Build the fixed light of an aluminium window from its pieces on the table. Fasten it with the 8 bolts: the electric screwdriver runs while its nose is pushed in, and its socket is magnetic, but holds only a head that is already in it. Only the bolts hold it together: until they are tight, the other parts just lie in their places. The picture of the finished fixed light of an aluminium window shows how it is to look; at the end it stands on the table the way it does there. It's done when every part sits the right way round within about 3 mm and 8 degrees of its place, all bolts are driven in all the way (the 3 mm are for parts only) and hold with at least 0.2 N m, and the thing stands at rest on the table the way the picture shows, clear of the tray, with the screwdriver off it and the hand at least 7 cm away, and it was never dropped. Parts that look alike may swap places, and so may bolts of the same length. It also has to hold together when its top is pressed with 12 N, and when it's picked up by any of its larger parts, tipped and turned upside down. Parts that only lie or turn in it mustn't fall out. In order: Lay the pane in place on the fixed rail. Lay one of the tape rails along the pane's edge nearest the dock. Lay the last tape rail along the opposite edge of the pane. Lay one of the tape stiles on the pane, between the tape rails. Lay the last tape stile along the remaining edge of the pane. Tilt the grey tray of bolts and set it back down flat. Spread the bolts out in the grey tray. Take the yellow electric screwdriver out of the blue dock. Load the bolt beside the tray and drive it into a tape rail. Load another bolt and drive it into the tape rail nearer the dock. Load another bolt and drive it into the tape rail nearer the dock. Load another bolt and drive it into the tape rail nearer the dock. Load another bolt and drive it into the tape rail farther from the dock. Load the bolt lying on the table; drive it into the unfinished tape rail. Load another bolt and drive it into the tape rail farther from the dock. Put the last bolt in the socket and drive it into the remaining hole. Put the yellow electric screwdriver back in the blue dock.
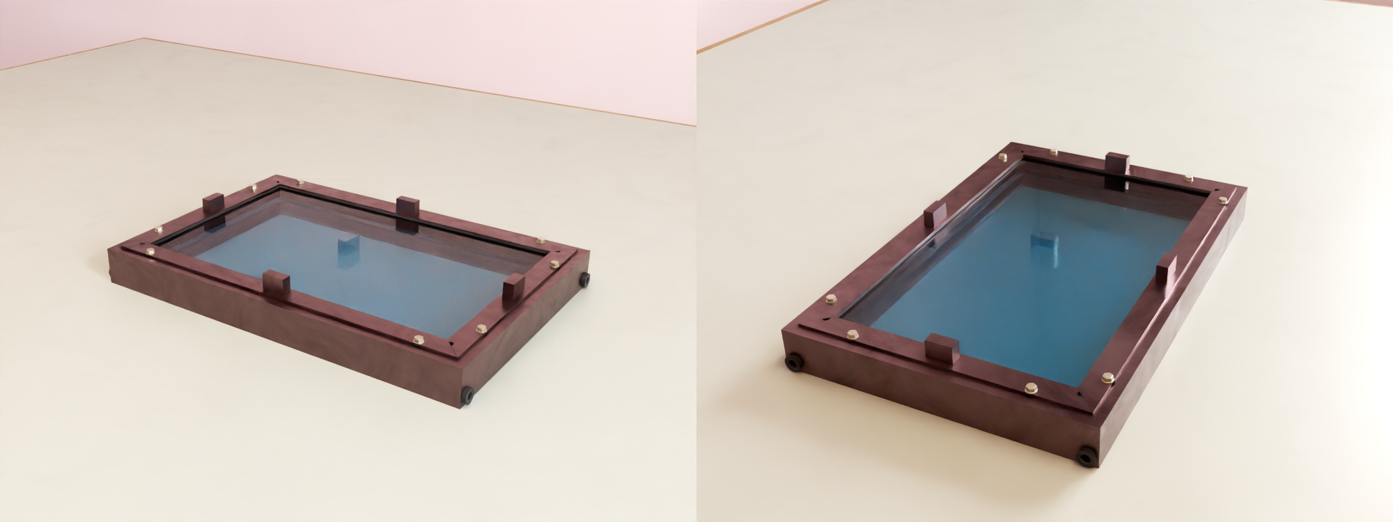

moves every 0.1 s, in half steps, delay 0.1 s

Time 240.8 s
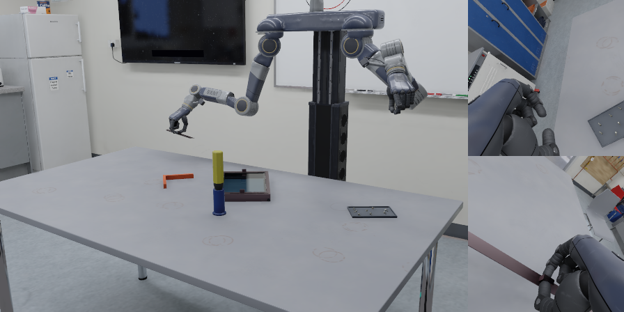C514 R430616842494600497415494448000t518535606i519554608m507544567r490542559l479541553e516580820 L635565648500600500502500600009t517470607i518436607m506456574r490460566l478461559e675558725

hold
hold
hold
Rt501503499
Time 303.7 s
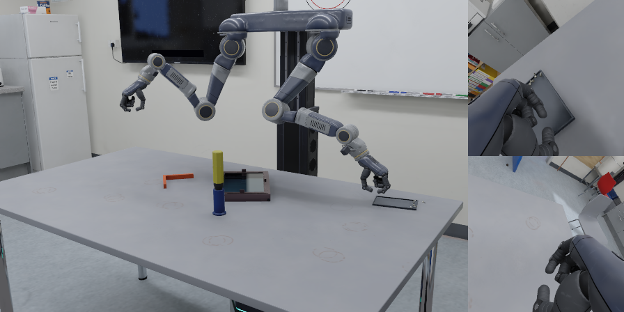C514 R394574756501600500405501468008t517530607i518563608m507543574r490540566l479539560e468577789 L626638664501600499415501553006t518468606i518438608m506457574r490460566l478461559e542571723

L502430490
L502418490
L502416490e505502496
L501422489
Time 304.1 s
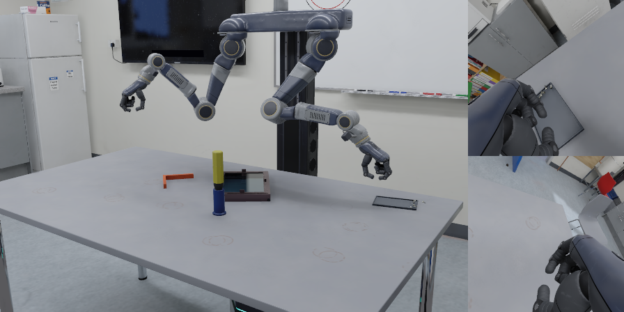C514 R394574756501600500405501468008t517530607i518563608m507543574r490540566l479539560e468577789 L626621662501600499415501553006t518468606i518438608m506457574r490460566l478461559e542571722

L501434489
L502452493
L503470497
L503486500
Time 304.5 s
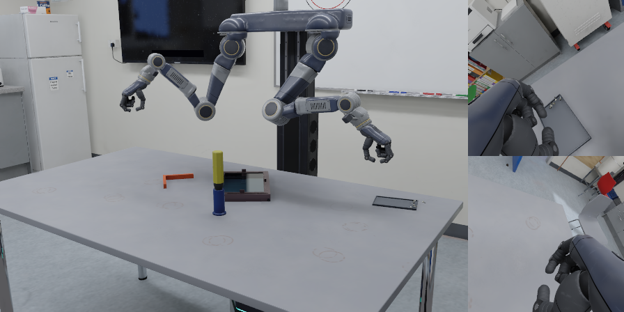C514 R394574756501600500405501468008t517530607i518563608m507543574r490540566l479539560e468577789 L626609660501600499415501553006t518468606i518438608m506457574r490460566l478461559e543572721

hold
hold
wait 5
L502498496
L501496492498500501500
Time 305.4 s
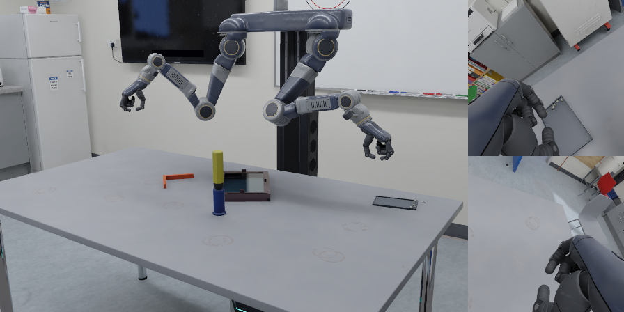C514 R394574756501600500405501468008t517530607i518563608m507543574r490540566l479539560e468577789 L626607659501600499415501553006t518468606i518438608m506457574r490460566l478461559e544572720

L500496487497502503500
L500494482495504504500e507504489
L502490477494504502500
L501486473493504504500e506504479
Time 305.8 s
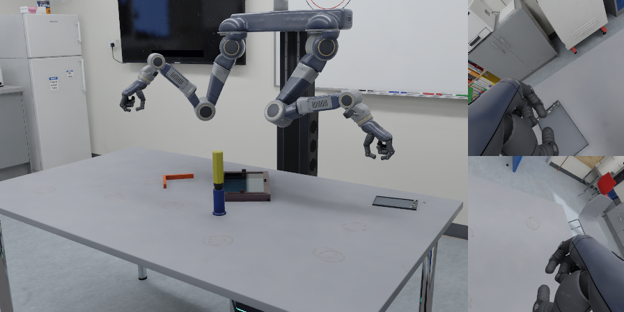C514 R394574756501600500405501468008t517530607i518563608m507543574r490540566l479539560e468577789 L626605656499600497416501554006t518468606i518438608m506457574r490460566l478461559e545573719

L499484467493506504500e508504472
L500482463493508504500e512504471
L502478462491508505500e515506472
L503474461490510503500e517506470
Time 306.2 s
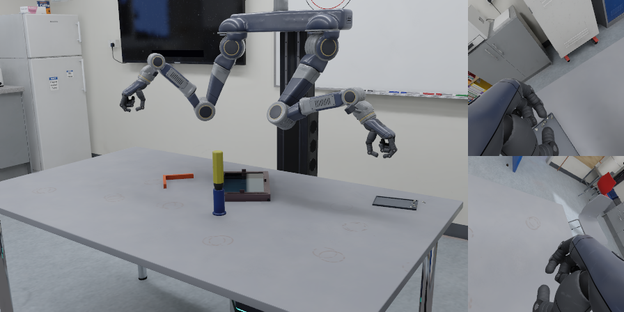C514 R394574756501600500405501468008t517530607i518563608m507543574r490540566l479539560e468577789 L625602648496600492419501558006t518468606i518438608m506457574r490460566l478461559e547574714

L505472459491512502500
L505470456491512502500e527506470
L507468458490514501500
L508464460490514501500
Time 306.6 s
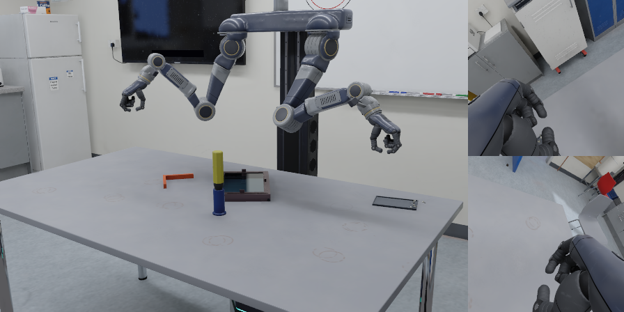C514 R394574756501600500405501468008t517530607i518563608m507543574r490540566l479539560e468577789 L626595638493599486424504565006t518468606i518438608m506457574r490460566l478461559e553576707

L510466463493516498500e535508470
L510466465495518497500e540510477
L510466468495520497500e543510480
L511470473496520495500e544510481
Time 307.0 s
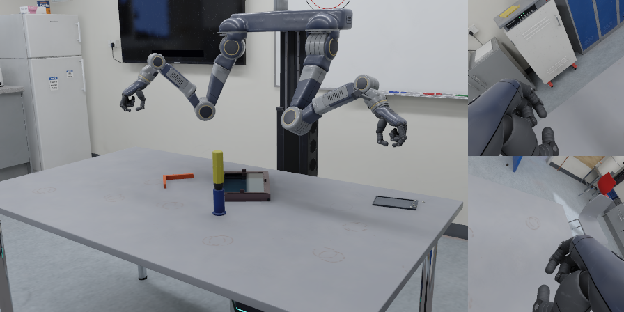C514 R394574756501600500405501468008t517530607i518563608m507543574r490540566l479539560e468577789 L627588630493598483433508574006t518468606i518438608m506457574r490460566l478461559e560577701

L510474478499520493500e545510486
L510478484502522493500e546510490
L508482488502524493500e550508494
L508490494505524493500e550510500
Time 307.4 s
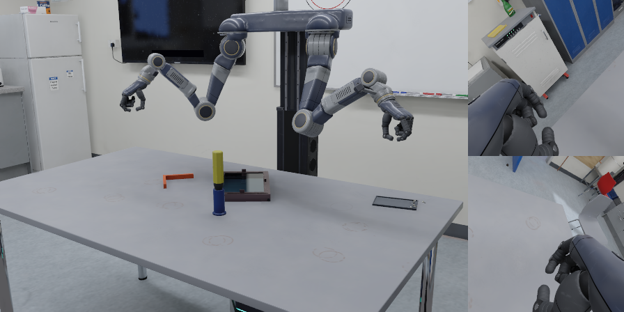C514 R394574756501600500405501468008t517530607i518563608m507543574r490540566l479539560e468577789 L629583625495599484447511584006t518468606i518438608m506457574r490460566l478461559e570579697

L506496500509524492500e548508501
L504502505510524494500e546508506
L502506509510524494500e546506511
L499510511513526494500e543506514
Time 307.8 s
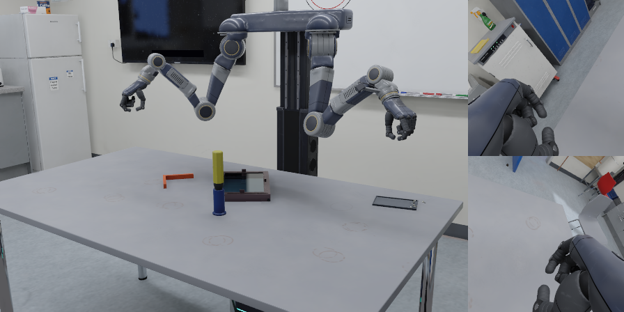C514 R394574756501600500405501468008t517530607i518563608m507543574r490540566l479539560e468577789 L630582626498600492464507593006t518468606i518438608m506457574r490460566l478461559e581581697

L495514512513528494500e541504515
L489516509510530497500e537504516
L483514504509532498500e534502513
L477512498506534498500e532502513
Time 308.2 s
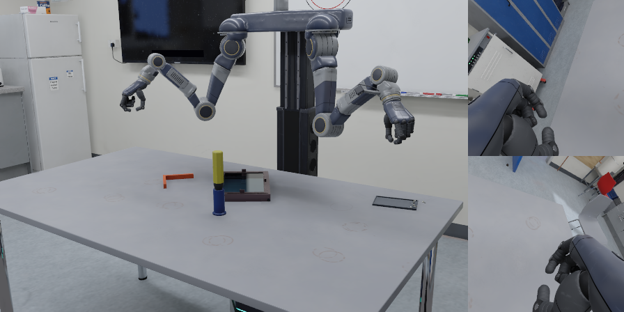C514 R394574756501600500405501468008t517530607i518563608m507543574r490540566l479539560e468577789 L627586628502600502488498599006t518468606i518438608m506457574r490460566l478461559e591582701

L472510495503536497500e532500513
L468508493502538499500e529500512
L465508493498538501500e526498509
L465508493498536501500e525498511
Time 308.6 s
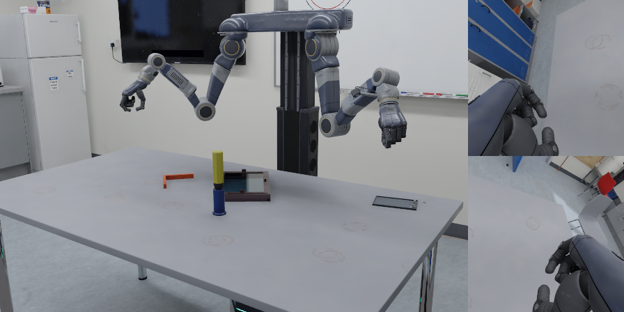C514 R394574756501600500405501468008t517530607i518563608m507543574r490540566l479539560e468577789 L621588626504600503513496599006t518468606i518438608m506457574r490460566l478461559e596582703

L466508494498534501500e523498509
L466508497497532503500e522498510
L469508500497530503500e519498510
L473508502500526503500e518498509
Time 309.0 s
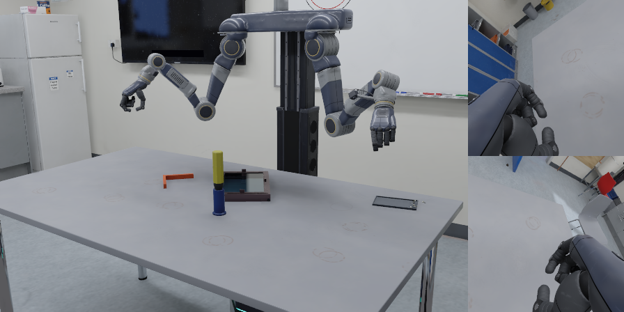C514 R394574756501600500405501468008t517530607i518563608m507543574r490540566l479539560e468577789 L613590625503600501540498591006t518468606i518438608m506457574r490460566l478461559e602582706

L475510505500522503500e518498509
L480510507500520503500
L482508507500518503500e511498507
L484506506500514503500
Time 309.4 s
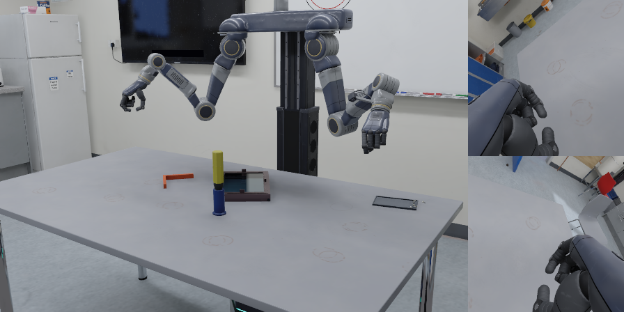C514 R394574756501600500405501468008t517530607i518563608m507543574r490540566l479539560e468577789 L608592626502600500553499585006t518468606i518438608m506457574r490460566l478461559e605581707

L490504506500510503500e508498506
L491504505500508503500
hold
hold
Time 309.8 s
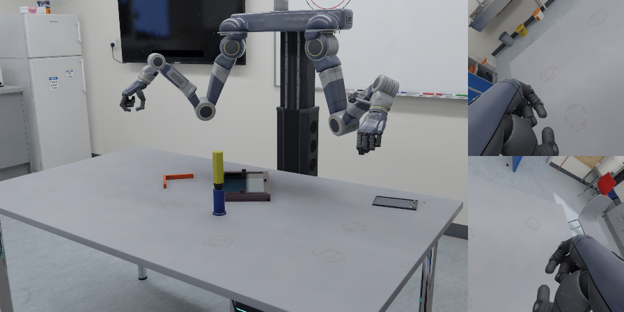C514 R394574756501600500405501468008t517530607i518563608m507543574r490540566l479539560e468577789 L606593626500600500559500581006t518468606i518438608m506457574r490460566l478461559e606581708

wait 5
B499501500
B493504500
B483511500
B471519499
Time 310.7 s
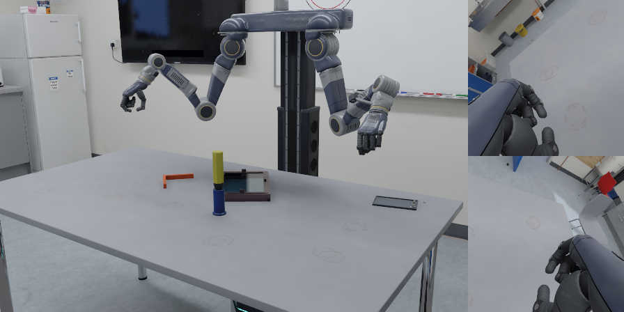C514 R396575757501600500405501468008t517530607i518563608m507543574r490540566l479539560e469577790 L607593627501600500559499581006t518468606i518438608m506457574r490460566l478461559e607581709

L512500505 B462525499
B455529499
B450532499
L497500500500502500500 B448533499
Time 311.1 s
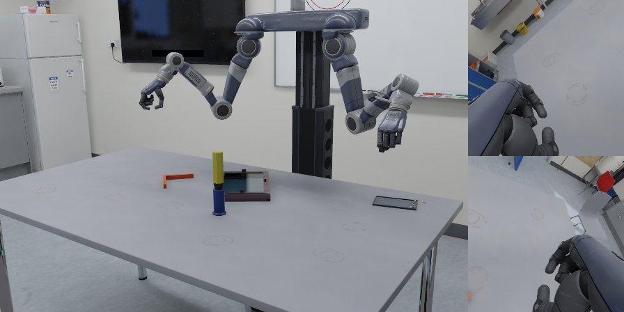C514 R420574766500600500405500468008t517530607i518563608m507543574r490540566l479539560e493577799 L630593636500600500559500581006t518468606i518438608m506457574r490460566l478461559e631581718

B450532499
B454530500
B461525500
B470519499
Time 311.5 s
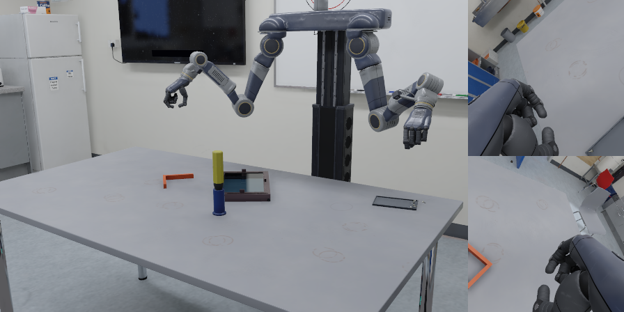C514 R440574774500600500405500468008t517530607i518563608m507543574r490540566l479539560e511577806 L651593644500600500560500580006t518468606i518438608m506457574r490460566l478461559e649581724

B480513499
B491506500
hold
hold
